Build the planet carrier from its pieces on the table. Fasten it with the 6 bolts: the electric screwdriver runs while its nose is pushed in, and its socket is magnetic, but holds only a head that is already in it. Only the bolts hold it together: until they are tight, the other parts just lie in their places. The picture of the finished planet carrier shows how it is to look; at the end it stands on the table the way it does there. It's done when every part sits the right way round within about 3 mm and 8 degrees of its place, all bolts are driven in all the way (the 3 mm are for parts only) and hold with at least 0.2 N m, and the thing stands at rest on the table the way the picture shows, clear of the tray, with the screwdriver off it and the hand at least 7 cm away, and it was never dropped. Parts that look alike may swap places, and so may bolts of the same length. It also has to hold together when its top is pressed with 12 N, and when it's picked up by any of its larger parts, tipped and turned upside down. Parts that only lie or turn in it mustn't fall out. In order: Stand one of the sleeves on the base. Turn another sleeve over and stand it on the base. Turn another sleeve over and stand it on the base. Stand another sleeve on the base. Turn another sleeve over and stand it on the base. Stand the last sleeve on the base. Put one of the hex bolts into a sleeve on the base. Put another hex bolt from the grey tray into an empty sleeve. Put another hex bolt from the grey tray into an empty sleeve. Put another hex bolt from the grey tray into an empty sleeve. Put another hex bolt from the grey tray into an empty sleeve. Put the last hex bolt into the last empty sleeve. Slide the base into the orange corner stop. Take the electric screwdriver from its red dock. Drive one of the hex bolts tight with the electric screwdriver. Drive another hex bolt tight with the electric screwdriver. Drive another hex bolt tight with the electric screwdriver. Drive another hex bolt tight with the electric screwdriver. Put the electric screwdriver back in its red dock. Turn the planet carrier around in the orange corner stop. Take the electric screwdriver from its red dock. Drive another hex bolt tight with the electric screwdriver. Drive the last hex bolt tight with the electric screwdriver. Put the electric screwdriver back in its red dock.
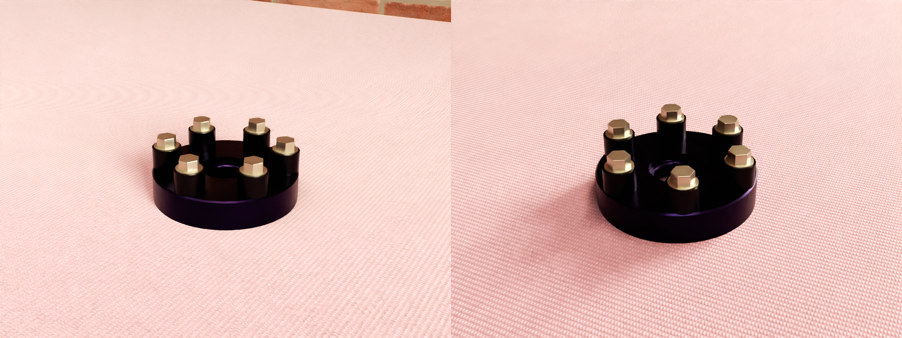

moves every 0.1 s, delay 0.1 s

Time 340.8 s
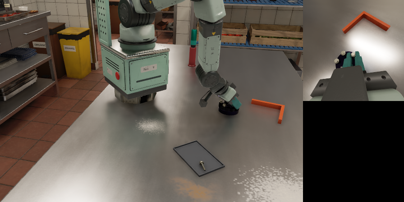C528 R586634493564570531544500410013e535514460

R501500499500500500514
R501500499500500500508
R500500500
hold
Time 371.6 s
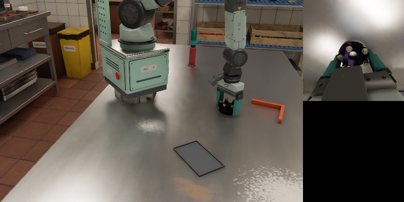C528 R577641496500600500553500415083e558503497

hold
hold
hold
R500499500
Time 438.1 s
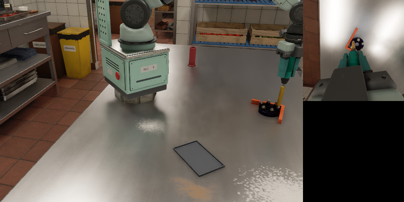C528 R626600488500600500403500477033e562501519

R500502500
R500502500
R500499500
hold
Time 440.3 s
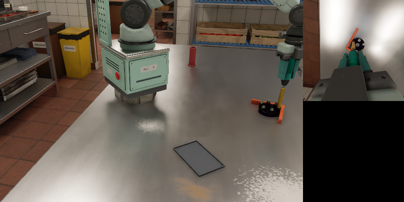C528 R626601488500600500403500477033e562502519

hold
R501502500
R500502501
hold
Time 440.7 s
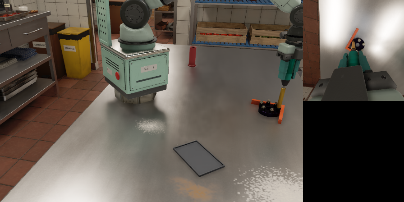C528 R626601488500600500403500477033e563502518

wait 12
R500504500
R500505500
R500505500
R499505501
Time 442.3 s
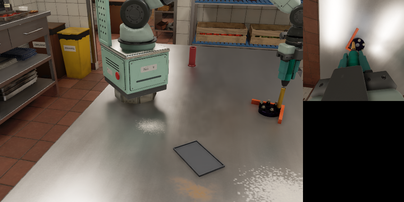C528 R626602488500600500403500477033e563503518

R499505501
R500505500
R500506500
hold
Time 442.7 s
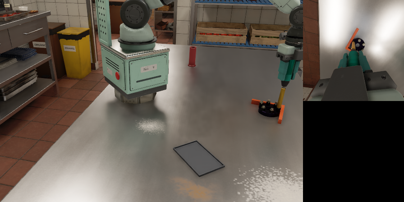C528 R626603488500600500403500477033e563503518

hold
R499505501
R499506501
hold
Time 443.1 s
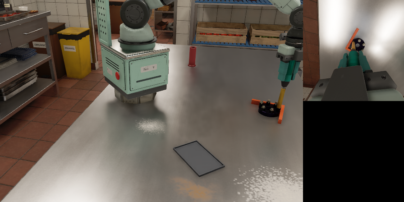C528 R626603488500600500403500477033e563503518

R500506500
hold
hold
R499506500
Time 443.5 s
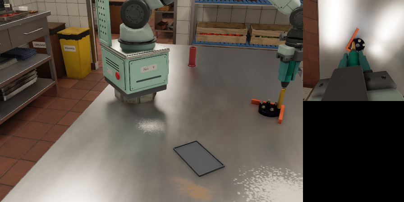C528 R626603488500600500403500477033e563503518

hold
R499506501
hold
R500506501
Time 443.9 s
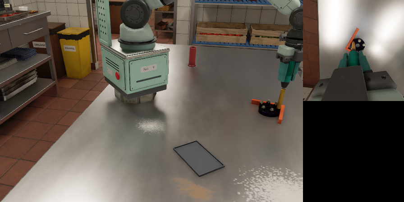C528 R626604488500600500403500477033e563503518

R500506500
hold
R499506500
hold
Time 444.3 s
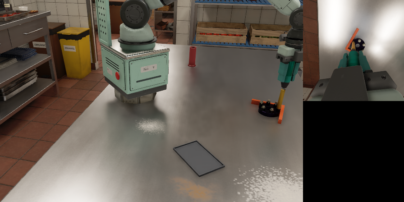C528 R626604488500600500403500477033e564504518

R499506500
R499507500
hold
hold
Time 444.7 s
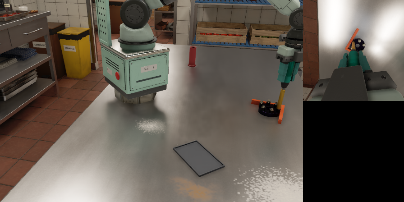C528 R626604488500600500403500476033e563503518

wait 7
R499504501
R499491501
R499476501
R500478501
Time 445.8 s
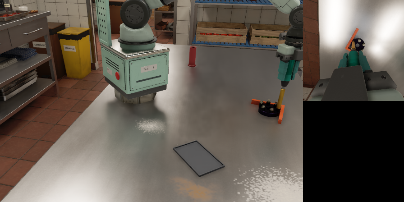C528 R626601488500600500403500477033e563502519

R500488500
hold
hold
hold
hold
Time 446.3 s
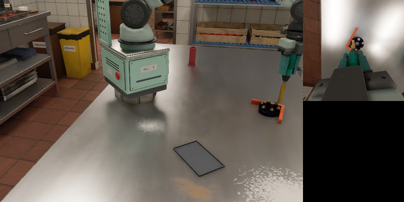C528 R626597488500600500403500477033e561500519

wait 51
R500500501
R501500504
R501501506
R501501506
R501501505
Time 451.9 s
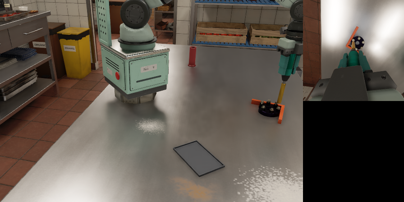C528 R626598490500600500403500477033e562500520

R501500506
R501500506
R501500506
R501501505
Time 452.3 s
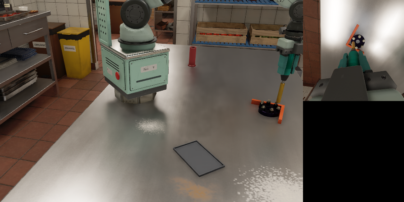C528 R627598492500600500403500477033e562500521

R501501506
R501501506
R501500506
R501501506
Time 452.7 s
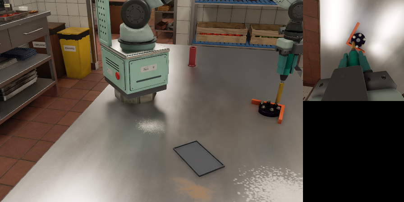C528 R627599495500600500403500477033e562500522

R501501504
R500501502
R500501500
R500502500
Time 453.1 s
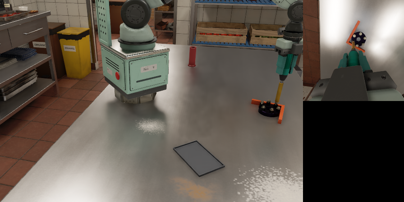C528 R627600496500600500403500477033e562500523

R500502500
R500502500
R500502500
R500502500
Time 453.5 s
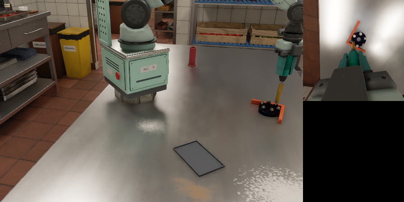C528 R627601496500600500403500477033e562501523

R500502500
R500502500
R500499500
R499500500
hold
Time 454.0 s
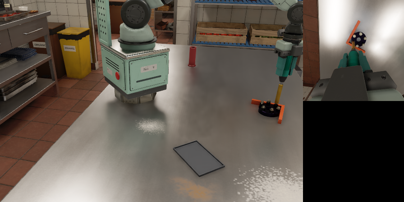C528 R627601496500600500403500477033e563501523

hold
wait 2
R499500499
R499502499
R500503500
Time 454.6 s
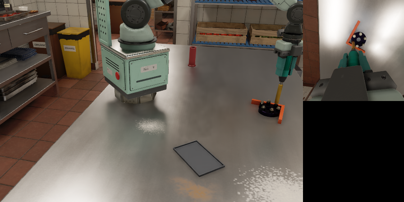C528 R627601496500600500403500477033e562501523

hold
R501503501
R500502501
R499502501
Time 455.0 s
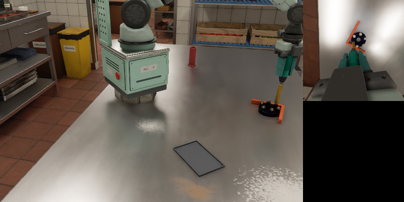C528 R627601496500600500403500477033e563501523

R498502501
R498503500
R498503499
R499502498
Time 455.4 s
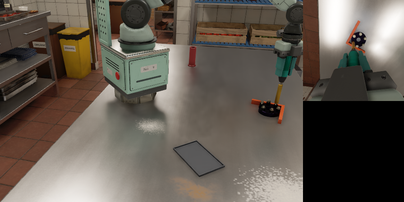C528 R627602496501600500403501477033e562501523

R501502498
hold
R501502500
R500502501
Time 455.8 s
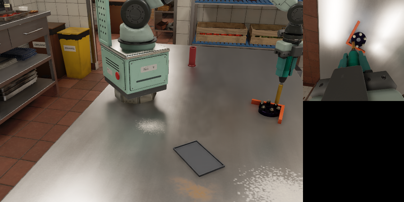C528 R627601496500600501403500477033e563501522

hold
hold
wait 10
R500504501
R501505501
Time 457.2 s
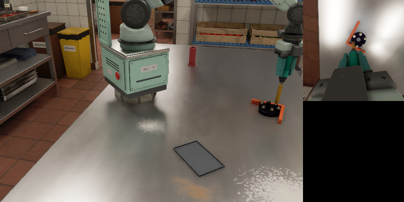C528 R627601496500600500403500477033e563501523

R502505501
R501505500
R500506500
hold
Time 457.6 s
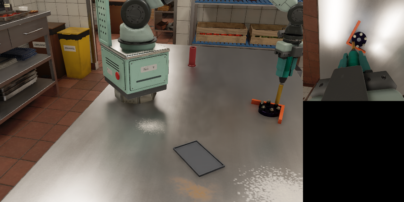C528 R628602496500600501403500477033e563502523

R500505500
R500505500
hold
R499506500
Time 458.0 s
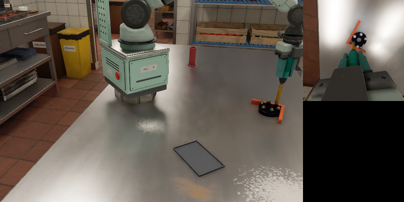C528 R628603496500600501403500477033e563502523

hold
hold
R500505500
R500506500
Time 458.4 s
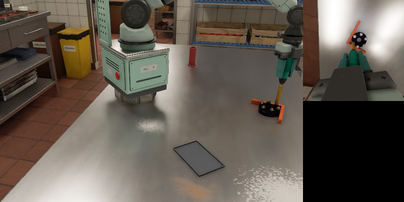C528 R628603496500600501403500477033e563502523

hold
hold
hold
R500506500
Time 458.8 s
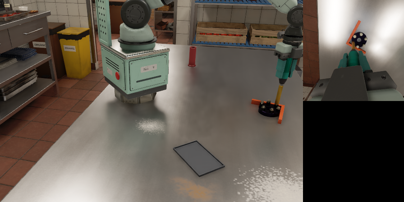C528 R628603496500600500403500477033e563503523

hold
hold
R499506500
hold
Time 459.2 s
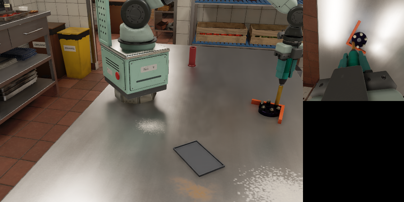C528 R628604496500600500403500477033e564503523

hold
hold
R500506500
hold
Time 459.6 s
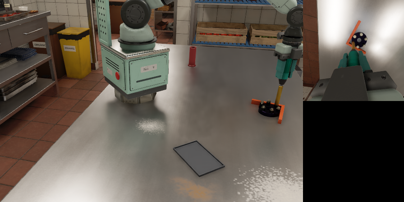C528 R628604496500600500403500476033e564503523

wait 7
R499507500
hold
R500506500
hold
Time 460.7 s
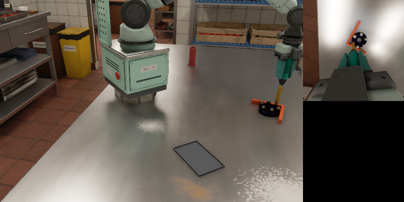C528 R628604496500600500403500477033e564503523

hold
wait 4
R499500500
R500485501
R500476501
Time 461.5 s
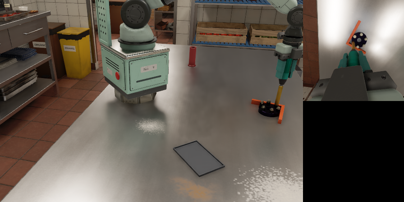C528 R628603496500600500403500477033e563502523

R501480501
hold
hold
hold
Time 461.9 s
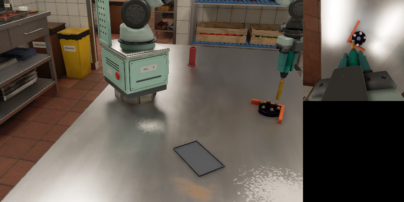C528 R628597496500600500403500477033e562499523

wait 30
R500498500
R500493500
R500487500
R500478500
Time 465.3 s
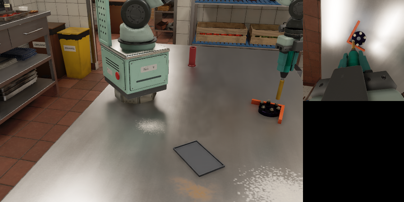C528 R628596496500600500403500477033e561499523

R499473502500499500500
R495478508500497500500
R491489517500493500500
R486494529500488500500
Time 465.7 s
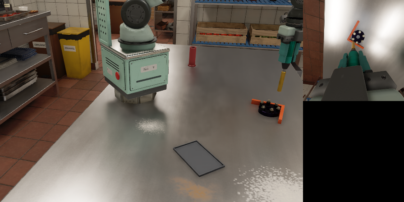C528 R627587498500600500403500475033e558494525

R481494538500485500500
R478493545500482500500
R476493549500481500500
R476493549500481501500
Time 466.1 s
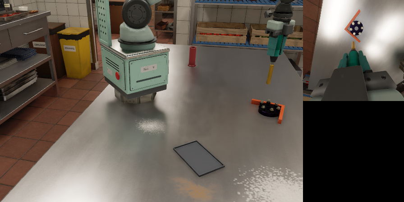C528 R618585515501600500412501452033e549483534

R476493549500481501500
R476492549500480500500
R476492549500480500500
R476493549500481500500
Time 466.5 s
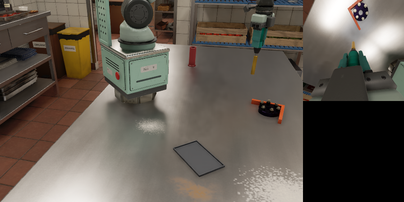C528 R608582536501600500429500429033e540476541

R476493548500481501500
R476493549500480501500
R476493548501480500500
R475493546501481500500
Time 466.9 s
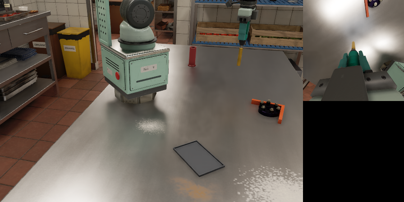C528 R598579556500600500452499412033e532471547

R474493547500481500500
R476493547500481500500
R475493549500480501500
R476493547500481501500
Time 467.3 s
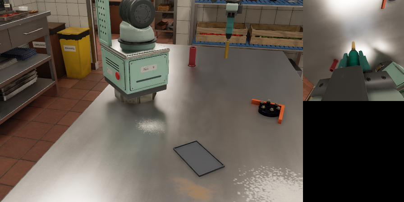C528 R588577574500600500476500403033e527469551

R476493548500481500500
R476493547500481500500
R475493549501480500500
R476493549501480500500
